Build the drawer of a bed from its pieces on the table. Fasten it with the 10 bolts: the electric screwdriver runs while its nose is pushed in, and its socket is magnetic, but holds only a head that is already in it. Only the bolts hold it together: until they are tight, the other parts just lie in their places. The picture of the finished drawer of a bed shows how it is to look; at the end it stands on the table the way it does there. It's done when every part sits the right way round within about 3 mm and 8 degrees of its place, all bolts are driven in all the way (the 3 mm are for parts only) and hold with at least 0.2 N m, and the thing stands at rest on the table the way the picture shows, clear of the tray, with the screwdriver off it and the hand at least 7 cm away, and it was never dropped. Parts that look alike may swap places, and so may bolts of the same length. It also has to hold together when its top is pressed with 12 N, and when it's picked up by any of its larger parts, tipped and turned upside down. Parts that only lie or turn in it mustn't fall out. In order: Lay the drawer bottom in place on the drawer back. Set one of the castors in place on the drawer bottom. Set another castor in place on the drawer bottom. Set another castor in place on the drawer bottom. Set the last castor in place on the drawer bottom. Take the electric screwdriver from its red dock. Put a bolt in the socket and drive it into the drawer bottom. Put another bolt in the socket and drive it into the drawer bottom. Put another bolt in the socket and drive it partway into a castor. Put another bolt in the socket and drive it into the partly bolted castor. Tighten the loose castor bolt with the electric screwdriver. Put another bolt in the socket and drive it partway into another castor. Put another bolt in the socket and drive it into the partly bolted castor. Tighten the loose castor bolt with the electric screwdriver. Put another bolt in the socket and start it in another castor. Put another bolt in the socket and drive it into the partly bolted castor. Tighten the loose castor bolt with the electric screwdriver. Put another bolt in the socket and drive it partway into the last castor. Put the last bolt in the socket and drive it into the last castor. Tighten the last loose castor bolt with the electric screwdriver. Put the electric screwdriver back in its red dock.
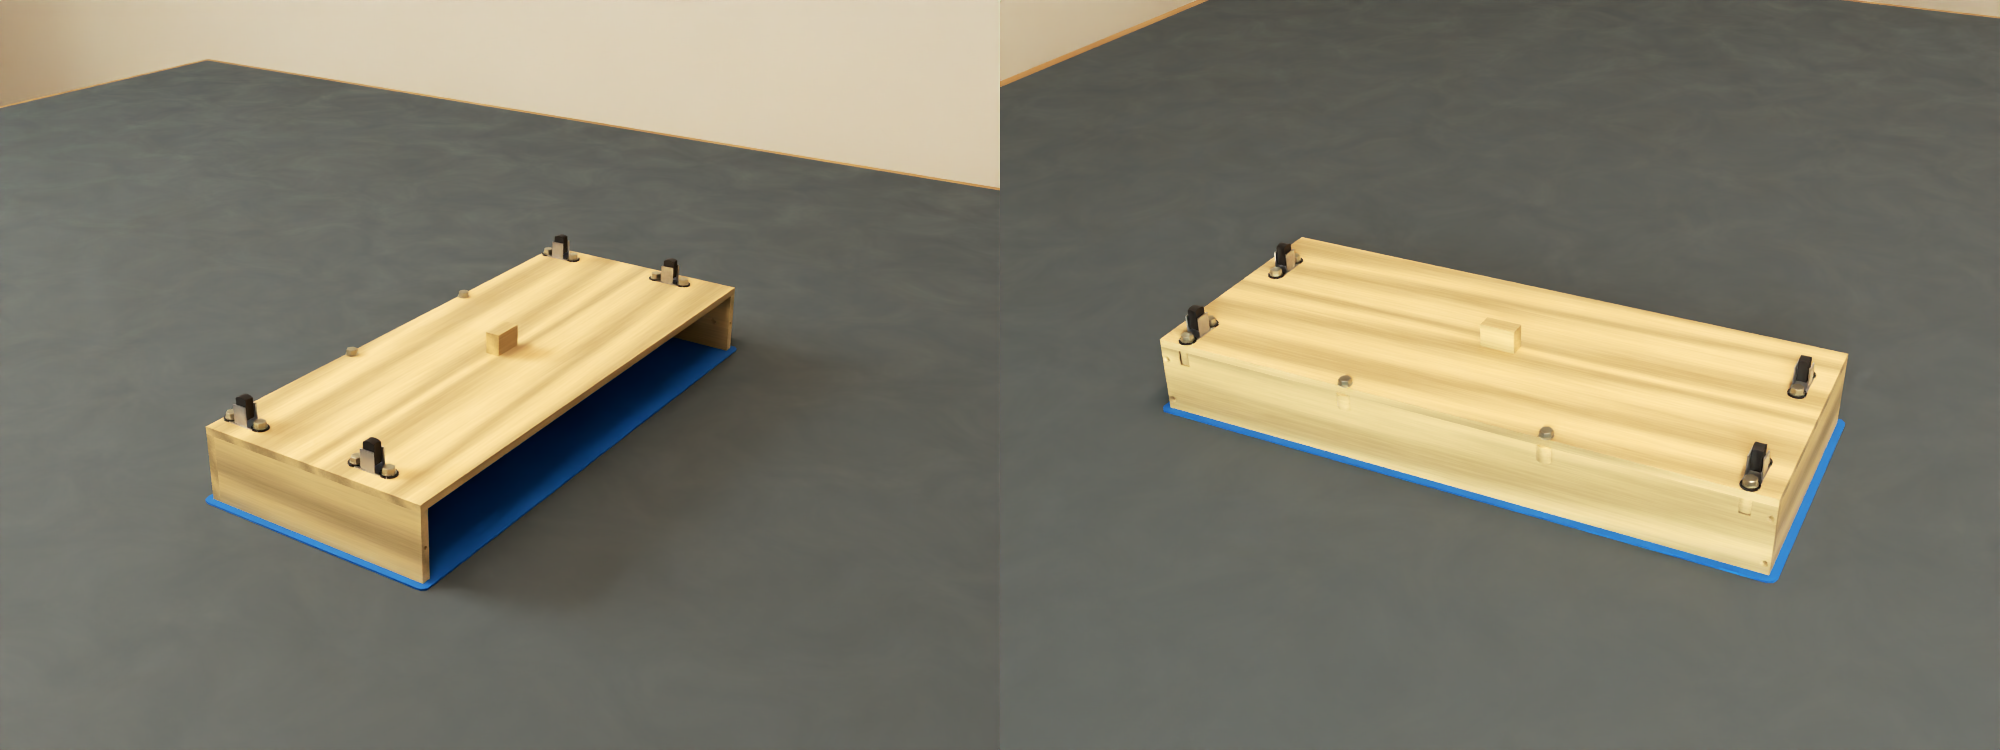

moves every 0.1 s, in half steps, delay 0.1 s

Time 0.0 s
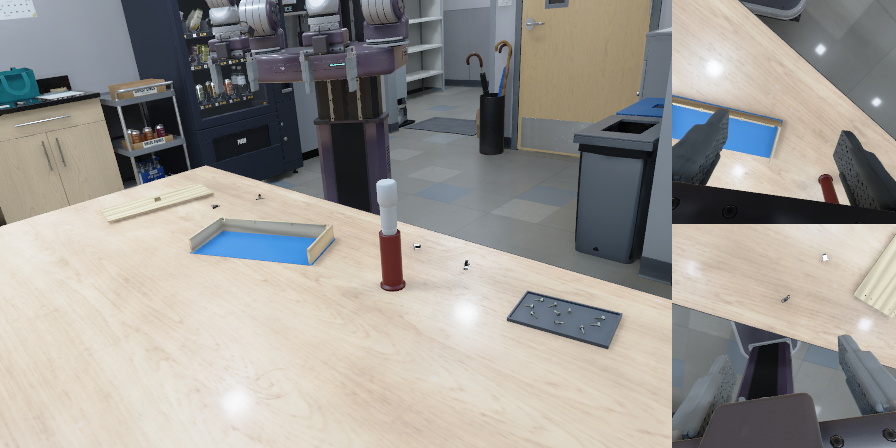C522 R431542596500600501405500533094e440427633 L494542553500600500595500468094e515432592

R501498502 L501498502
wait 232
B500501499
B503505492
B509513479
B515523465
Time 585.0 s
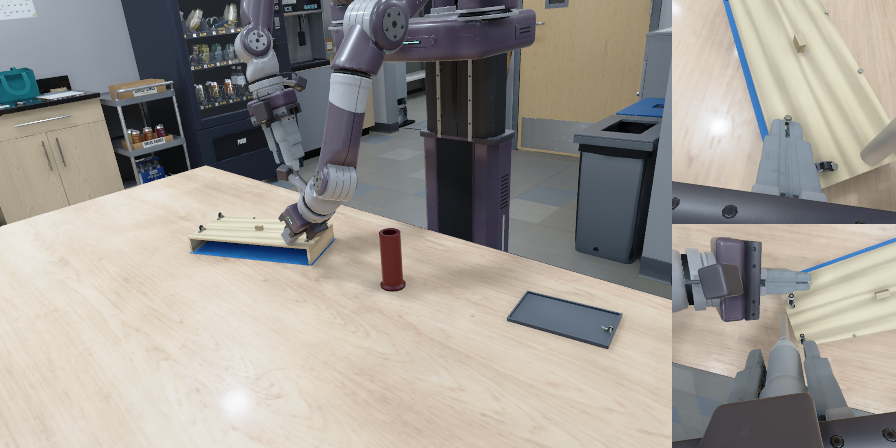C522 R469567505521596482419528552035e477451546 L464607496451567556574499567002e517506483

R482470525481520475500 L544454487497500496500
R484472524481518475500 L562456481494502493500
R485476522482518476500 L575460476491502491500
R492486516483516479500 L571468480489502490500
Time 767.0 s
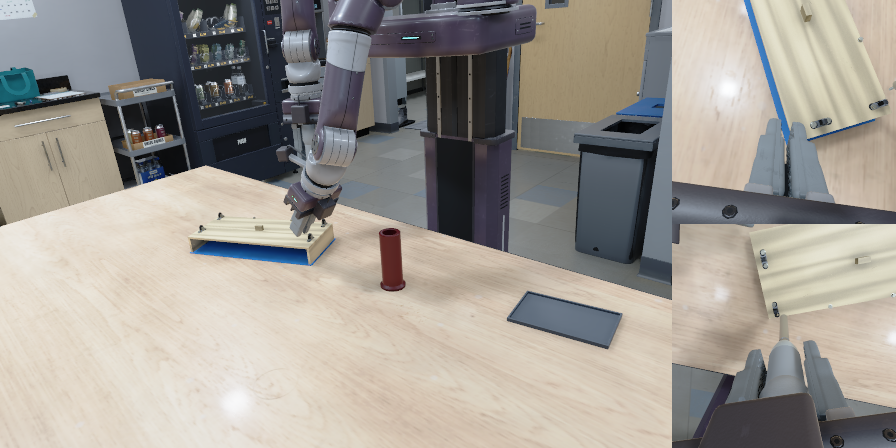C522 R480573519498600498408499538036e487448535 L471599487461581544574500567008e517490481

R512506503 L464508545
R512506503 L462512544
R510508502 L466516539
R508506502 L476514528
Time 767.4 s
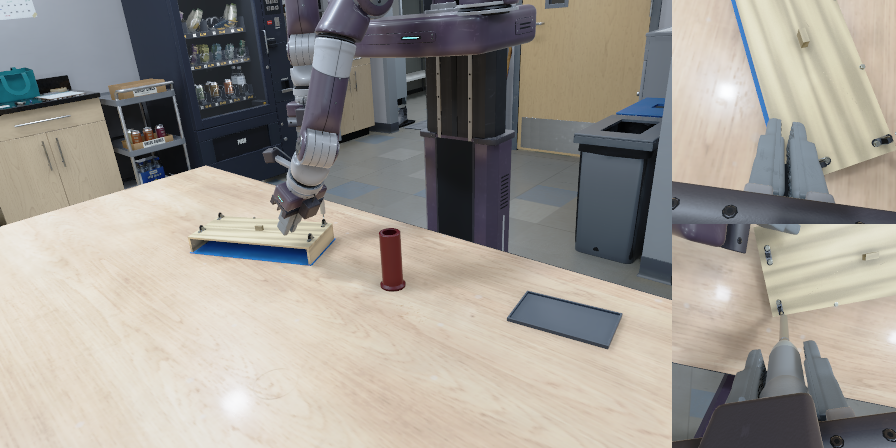C522 R483575519498600498408499538036e489449535 L463602496461581544575500567008e513493487

R505504503 L484514519
L492512512
R502498501 L497510505
L501506503
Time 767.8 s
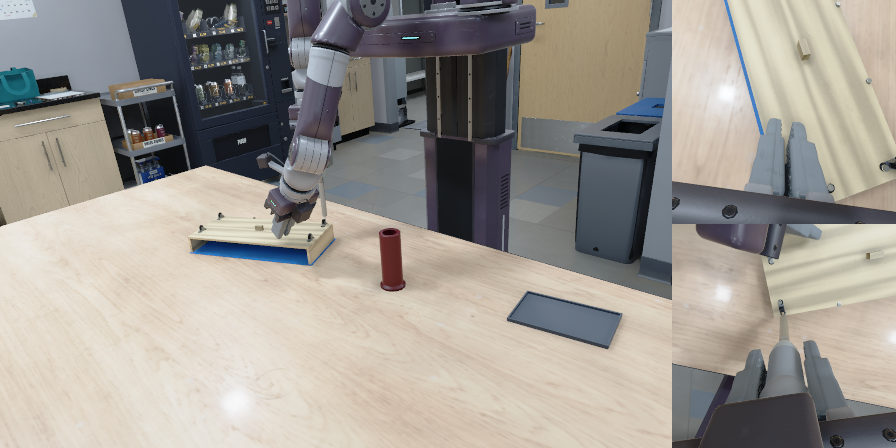C522 R483576519498600498408499538036e489451534 L459605500461581544574500567008e511497491

hold
hold
hold
hold
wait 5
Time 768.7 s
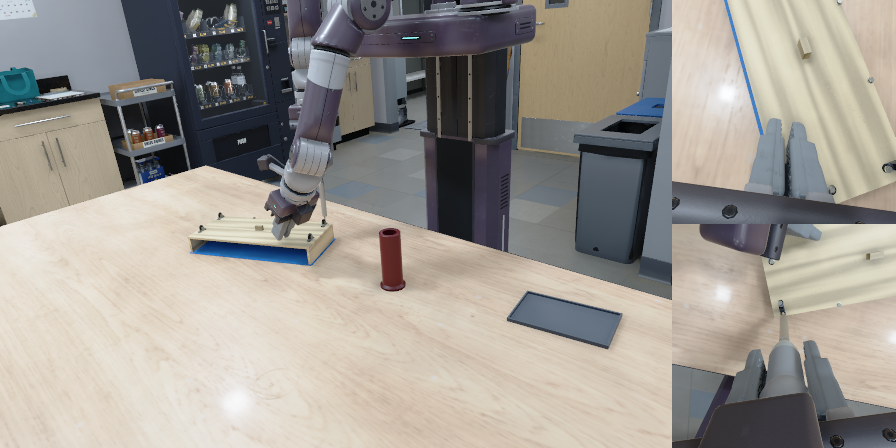C522 R483576519498600498408499538036e489451534 L459606500461581544574500567008e511498491

R502500501
R502502501
R502502501
R502502501
R504504502
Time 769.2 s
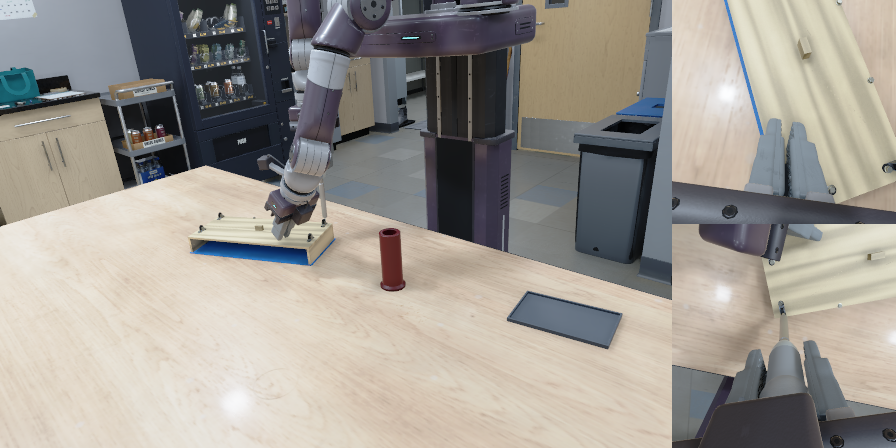C522 R483577519498600498408499538036e489451534 L459606500461581544574500567008e511498491

R504504502
R504504502
R503502504
R501502503
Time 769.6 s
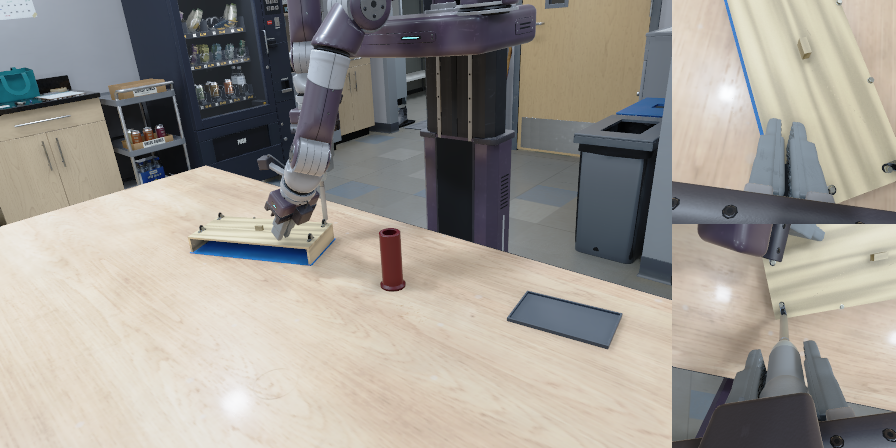C522 R484579519498600498408499538036e490453534 L459606500461581544574500567008e511498491

hold
R501500503
R502500501
hold
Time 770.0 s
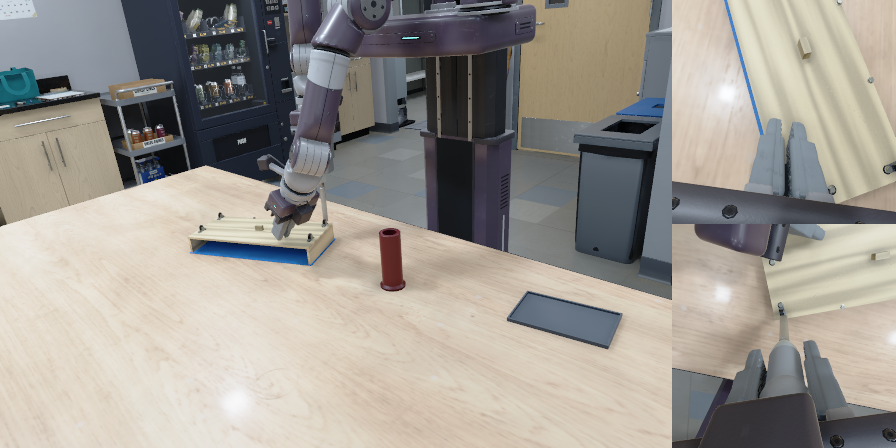C522 R483579519498600498408499538036e490454534 L459606500461581544574500567008e511498491

R501502503
R501496503
hold
hold
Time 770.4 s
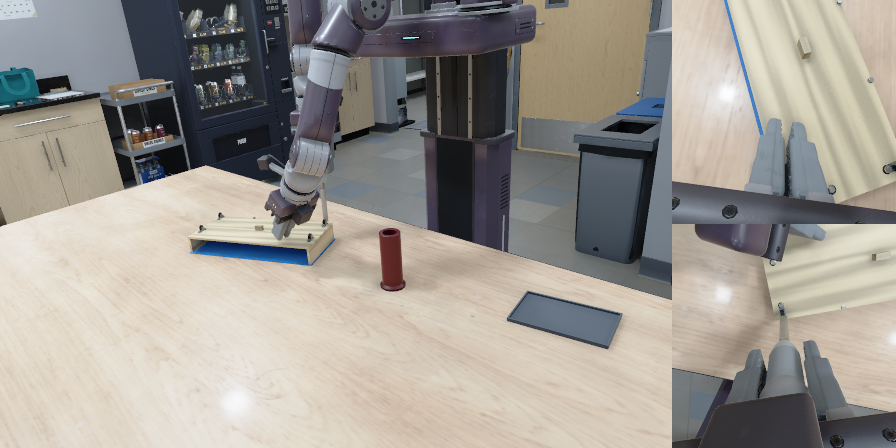C522 R484580519498600498408499538036e490454534 L459606500461581544574500567008e511498491

hold
hold
hold
hold
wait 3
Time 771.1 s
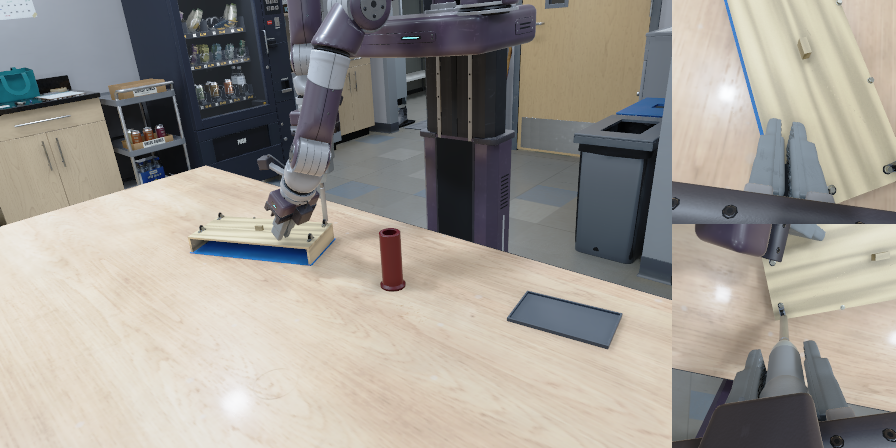C522 R483579519498600498408499538036e490454534 L459606500461581544574500567008e511498491

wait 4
R501502503
R501510503
R500510504
hold
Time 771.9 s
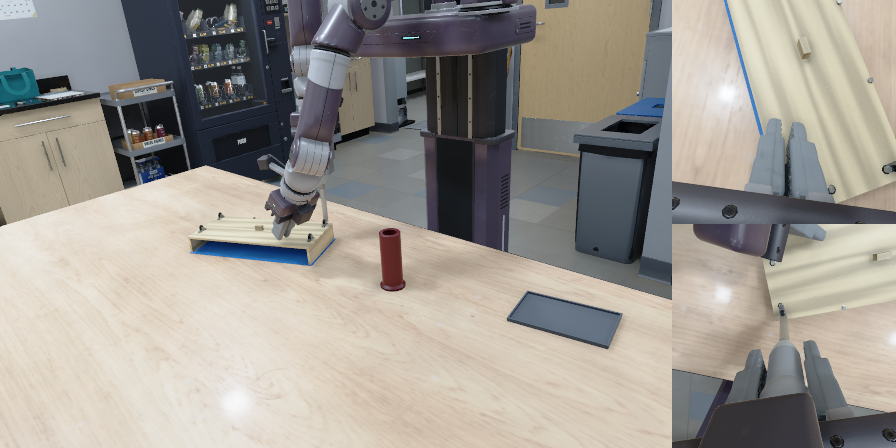C522 R484580519498600497408499538036e489454533 L460606500461581544574500567008e511498491

hold
hold
hold
hold
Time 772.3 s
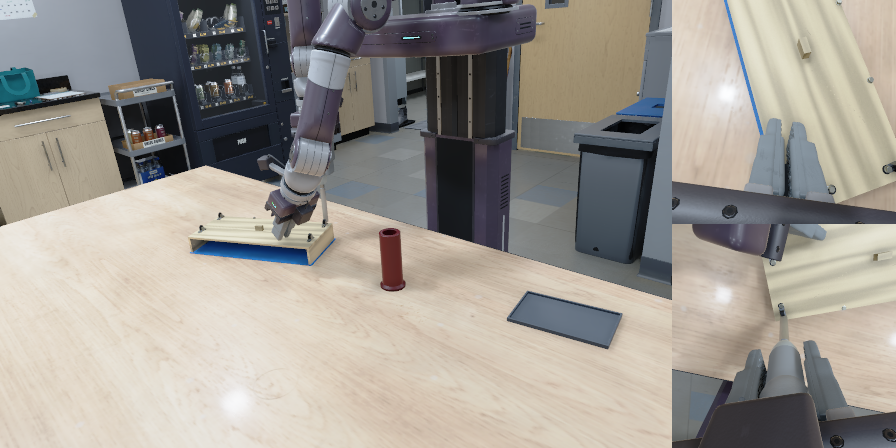C522 R484581519498600497408500538036e489455533 L460606500461581544574500567008e511498491

hold
hold
R499504502
hold
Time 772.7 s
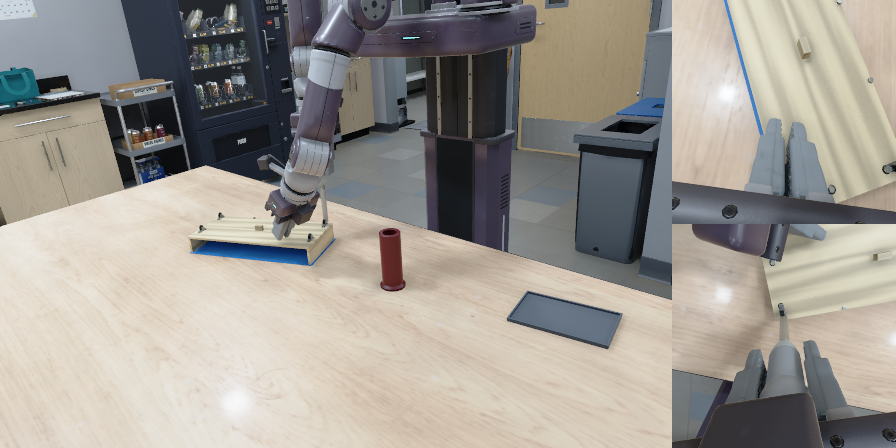C522 R484581519498600497408499538036e489455533 L460606500461581544574500567008e511498491

hold
hold
R501502503
hold
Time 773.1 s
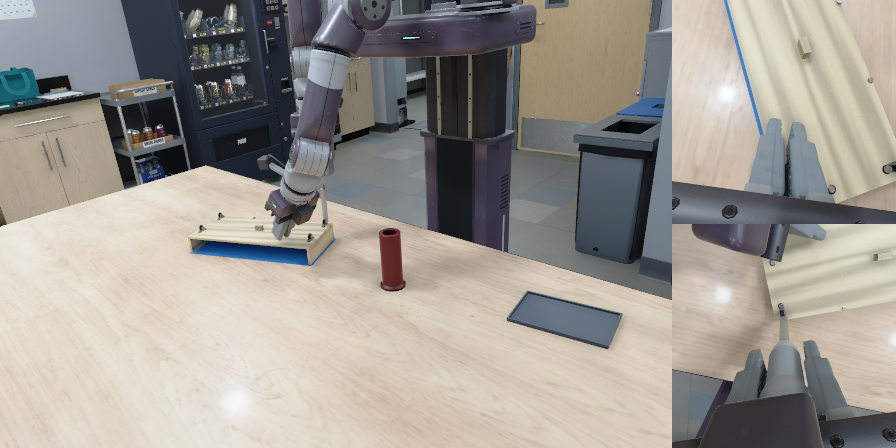C522 R484581519498600497408499538036e489455533 L460606500461581544574500567008e511498491

hold
R501504503
hold
hold
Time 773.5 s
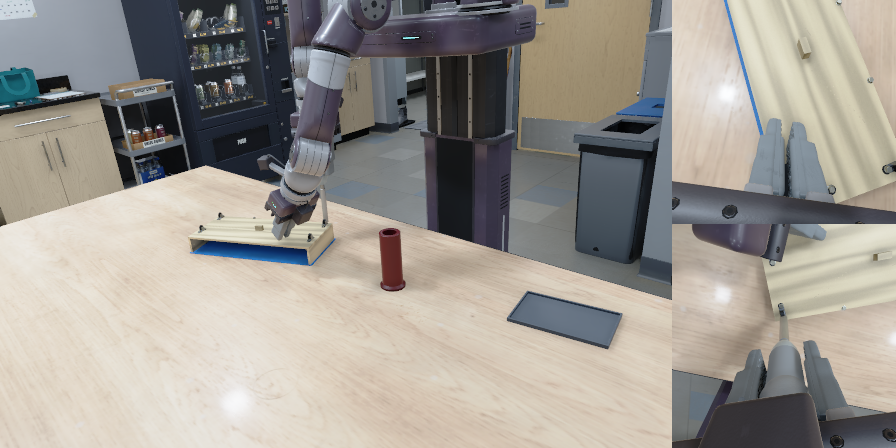C522 R484581519498600498408499538036e489455533 L460606500461581544574500567008e511498491

hold
hold
hold
hold
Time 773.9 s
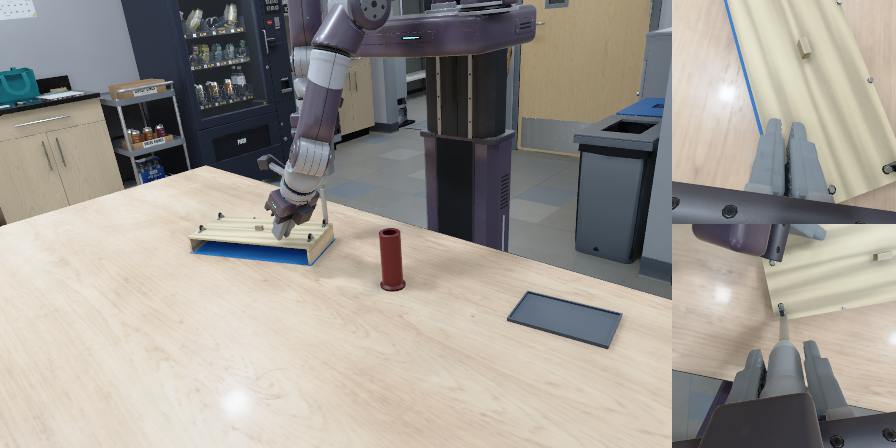C522 R484581519498600498408499538036e490455533 L460606500461581544574500567008e511498491

R500502504
R501498503
R499498502
hold
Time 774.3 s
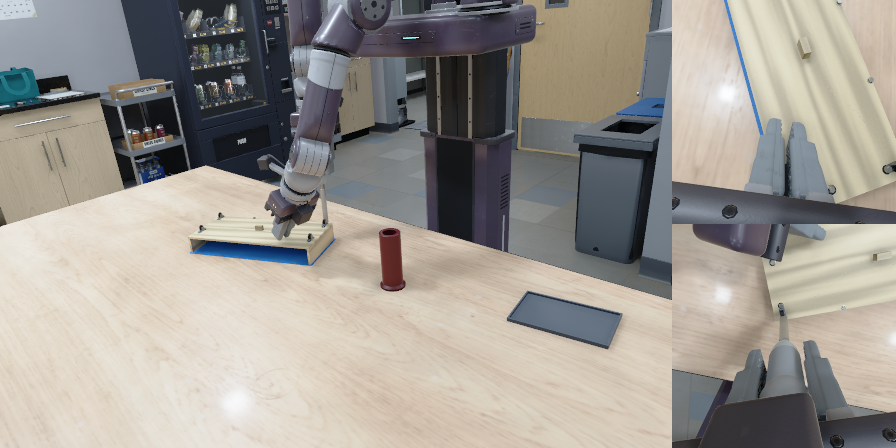C522 R484580519498600498408499538036e489454534 L459606500461581544574500567008e511498491

hold
hold
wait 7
R499502502
R499504502
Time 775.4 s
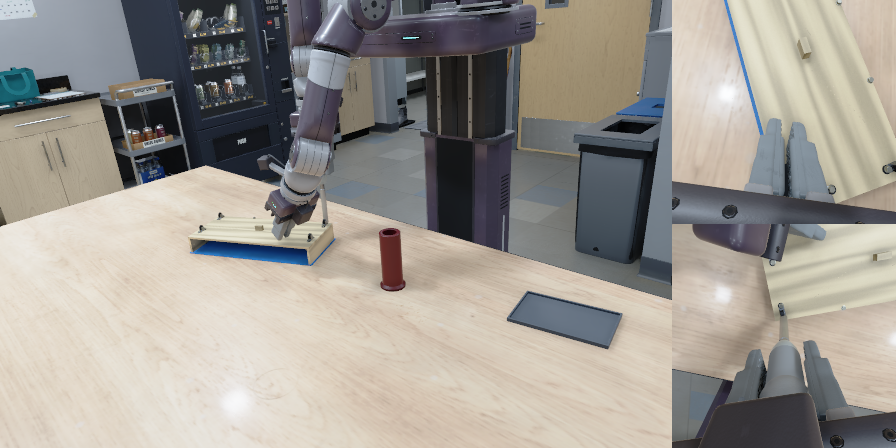C522 R484580519498600497408499538036e489454533 L460606500461581544574500567008e511498491

R501504503
R501504503
R503504504
R502504505
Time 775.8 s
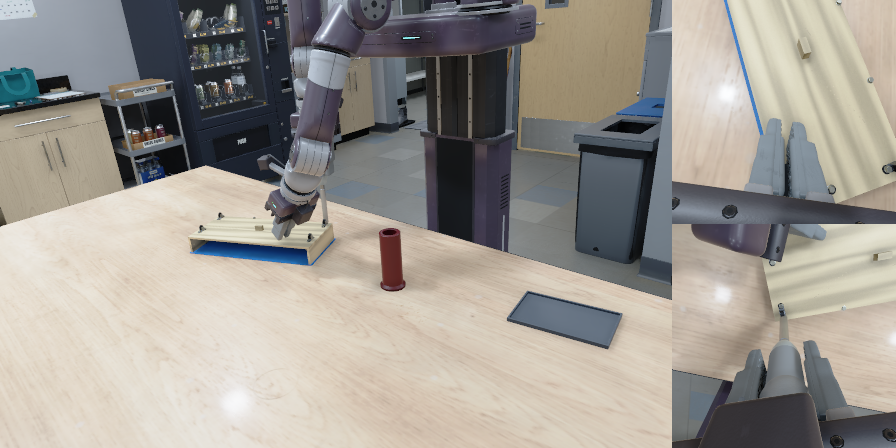C522 R484581519498600497408499538036e489455533 L460606500461581544574500567008e511498491

R502504505
R502506505
R502506505502502501500
hold
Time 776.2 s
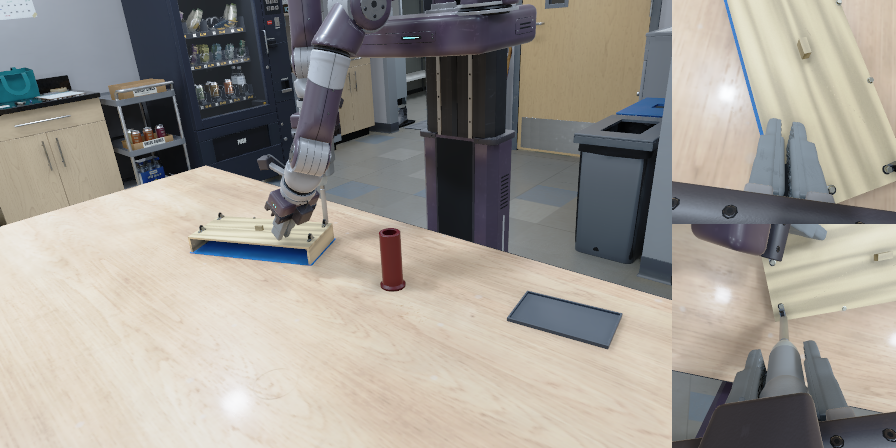C522 R484581519498600497408499538036e490455534 L460606500461581544574500567008e511498491

hold
R502506505
hold
hold
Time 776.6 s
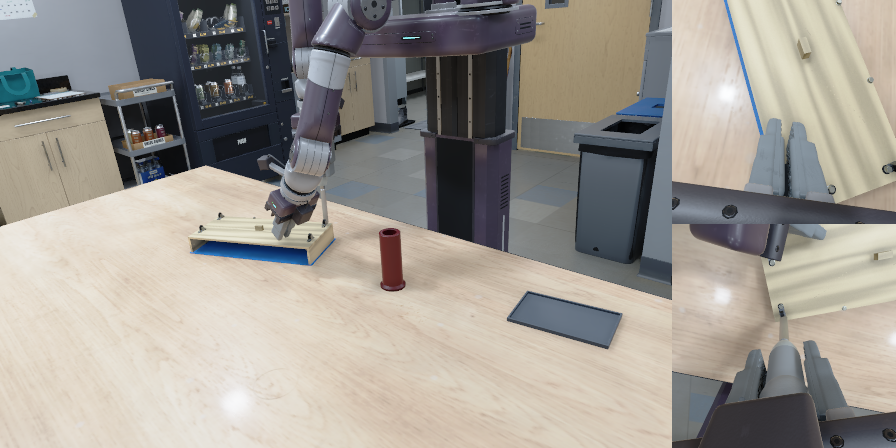C522 R484581519498600497408499539036e490456535 L460606500461581544574500567008e511498491

R502506505
R502506505500502500500
hold
R500506504
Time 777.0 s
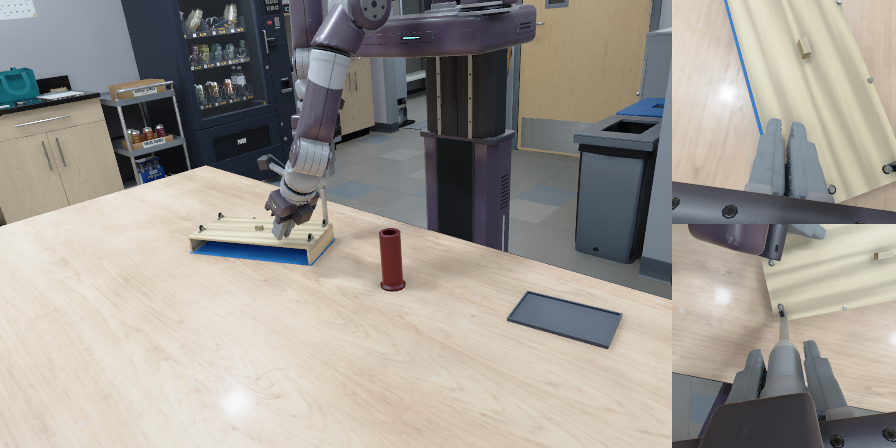C522 R484581519497600497408499539036e490456535 L460606500461581544574500567008e511498491

hold
hold
hold
R503506504
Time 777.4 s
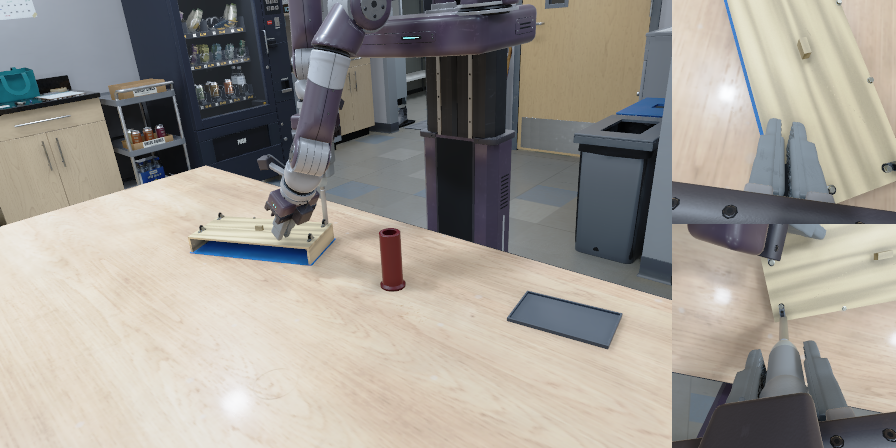C522 R484582519498600497408499539035e490456535 L459606500461581544574500567008e511498491

hold
R503506504501502498500
hold
R502508505
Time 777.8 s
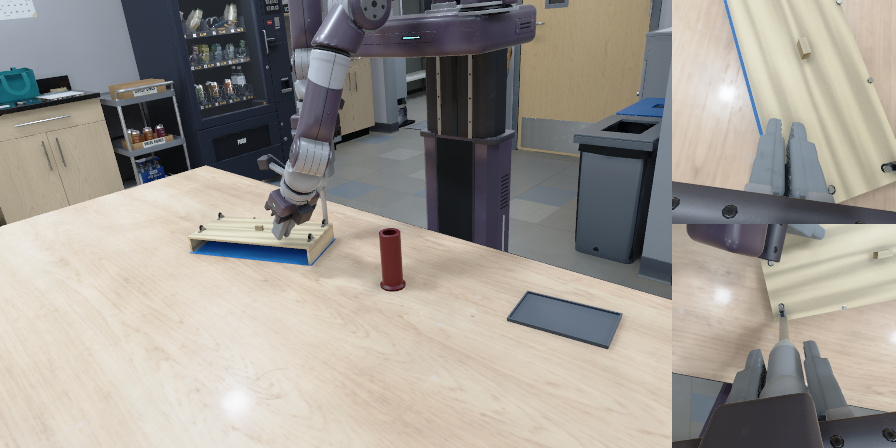C522 R484582519498600498408499540035e490456534 L459606500461581544574500567008e511498491

hold
hold
hold
R502506505500502500500
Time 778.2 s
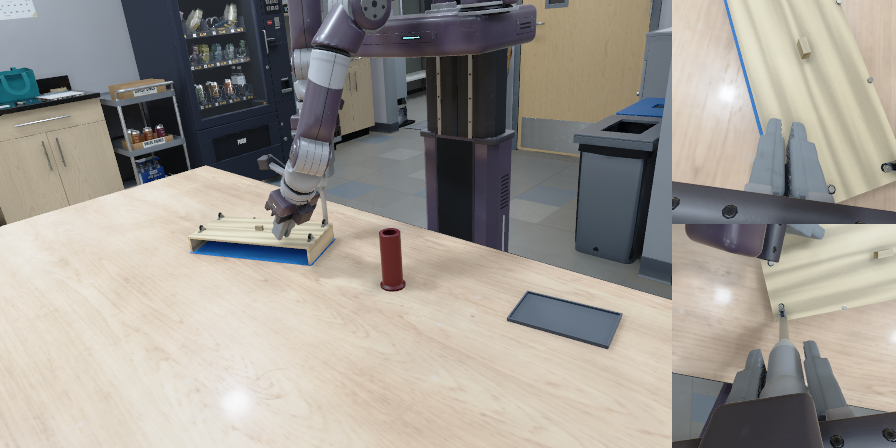C522 R484582519498600498408499540035e489456534 L460606500461581544574500567008e511498491

hold
hold
R503508504
hold
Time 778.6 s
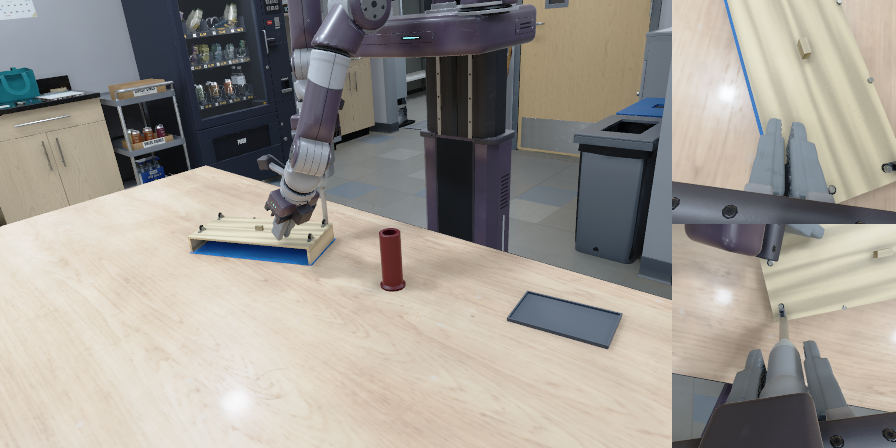C522 R484582519498600497409499541035e490456534 L460606500461581544574500567008e511498491

hold
R502506505
hold
hold
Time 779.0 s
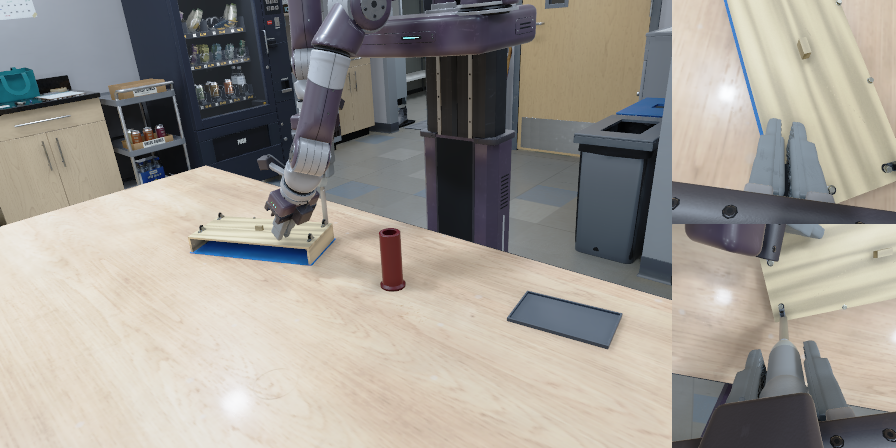C522 R484582519498600497409499541035e490456534 L459606500461581544574500567008e511498491

Re506514511
hold
hold
hold
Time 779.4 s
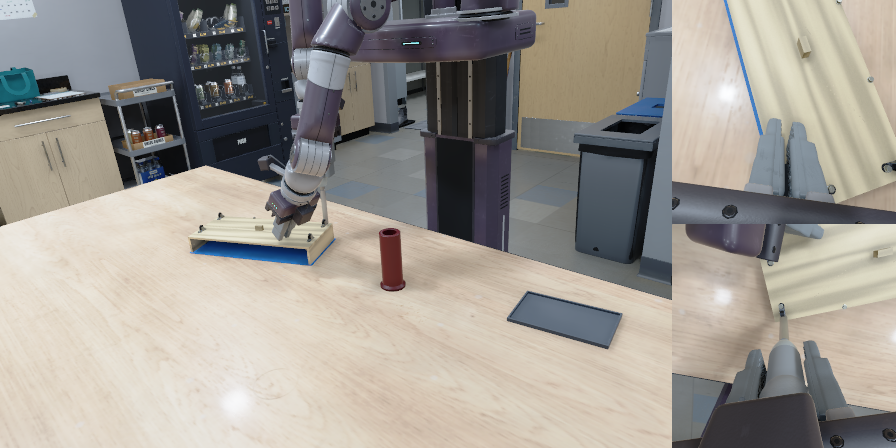C522 R484582519498600497409499541035e490456536 L460606500461581543574500567008e511498491

hold
hold
hold
L501506503
L503514504
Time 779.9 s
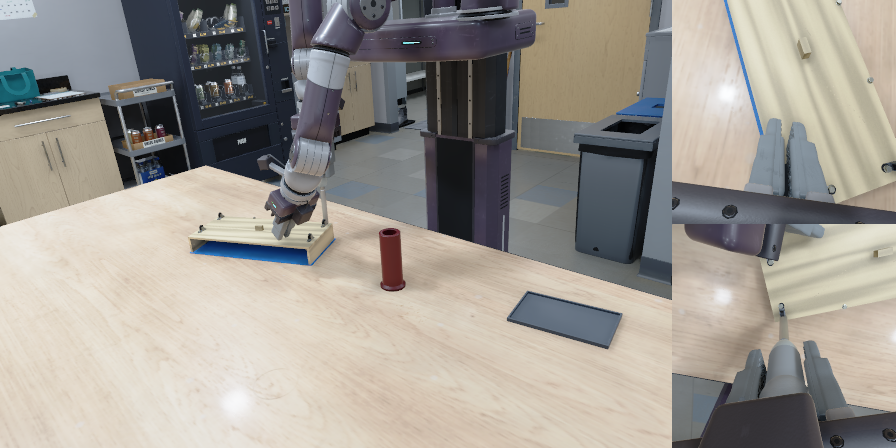C522 R484582519498600497409499541035e490456536 L459606500461581544574500567008e511498491

R501506503 L503512504
R502504501 L501506503
R500500500 L499502502
R499496502
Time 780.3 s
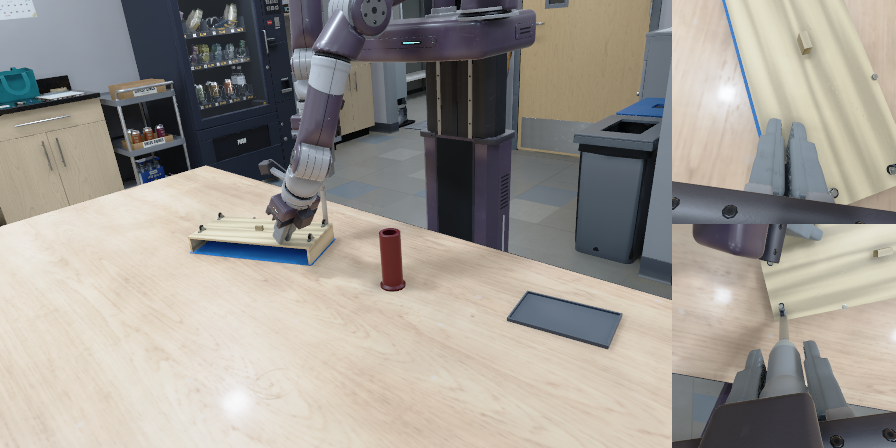C522 R484582519498600498409499541035e490456536 L460608500461581544574500567008e511501491

R501490503
R503484504
R503478504
R502476501
